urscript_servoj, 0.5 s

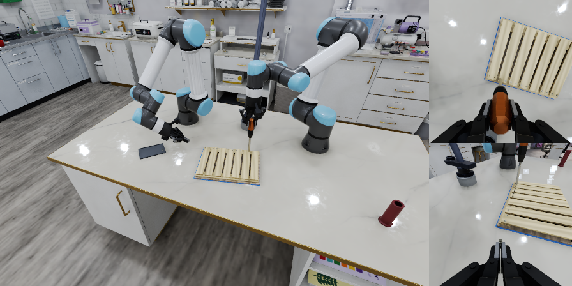R joints -20 6 131 92 60 28, 374 -263 84, -39 68 -62, 87 50 0, 2. L joints 39 -13 122 109 91 -112, 274 81 212, 2 0 -100, 50 -87 1, 29. Camera 1223 292 805, -73 -32 -60, -39 92 -3
servoj([-0.3507, 0.0970, 2.2829, 1.6119, 1.0416, 0.4801]) # right
rq_move(250) # right
servoj([0.6745, -0.2253, 2.1232, 1.9104, 1.5845, -1.9467]) # left
rq_move(169) # left

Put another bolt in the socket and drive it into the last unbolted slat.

rq_move(255) # right
servoj([0.6769, -0.2373, 2.1092, 1.8934, 1.5857, -1.9450]) # left
rq_move(225) # left
